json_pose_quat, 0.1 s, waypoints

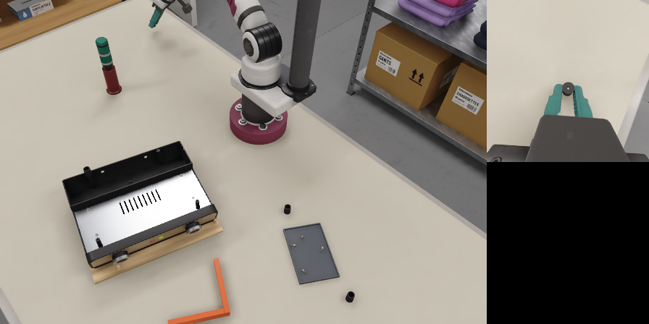R -40 -596 41, 19 -46 -87, -93 -36 -1, 16. Camera 692 695 970, -44 -48 -76, -75 66 1
{"arm": {"position": [-0.040, -0.596, 0.041], "rotation": [0.142, 0.797, -0.547, 0.214], "gripper": 0.016}}

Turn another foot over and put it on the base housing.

{"arm": {"position": [-0.009, -0.531, 0.041], "rotation": [0.066, 0.718, -0.690, 0.069], "gripper": 0.010}}
